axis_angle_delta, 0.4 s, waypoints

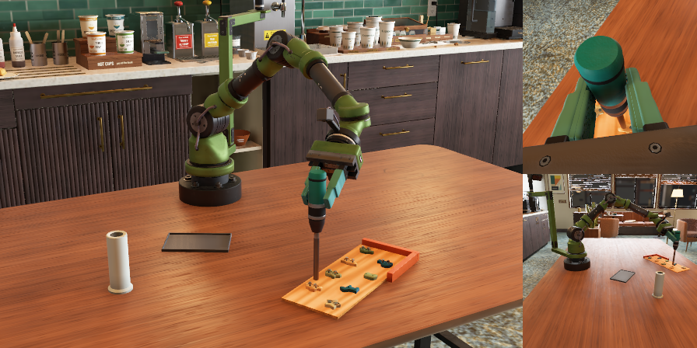R 404 -460 194, -14 -84 -53, -99 17 -1, 33. Camera 664 -1599 605, -29 91 -30, 95 31 0

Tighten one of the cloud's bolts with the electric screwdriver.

position: -0.2 -0.2 -0.7; rotation: -0.88 0.48 0.03 0.1; gripper: 0.0
